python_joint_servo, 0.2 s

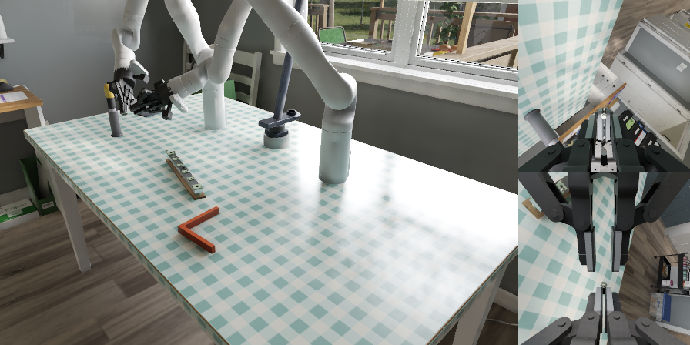R joints 0 30 38 129 -78 70 -142, 470 -283 939, 41 64 -65, 66 29 70, 2. L joints 61 42 -7 113 -37 -46 -110, 440 -230 945, 69 -59 -42, 66 28 69, 15. Camera 981 1032 1339, -59 -68 -44, -76 65 -1
right.servo_j([0.001, 0.517, 0.659, 2.257, -1.367, 1.224, -2.471])
right.gripper.move(0.002)
left.servo_j([1.065, 0.737, -0.123, 1.971, -0.644, -0.803, -1.914])
left.gripper.move(0.015)

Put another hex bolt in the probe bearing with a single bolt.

right.gripper.move(0.000)
left.servo_j([1.058, 0.751, -0.122, 1.953, -0.637, -0.796, -1.913])
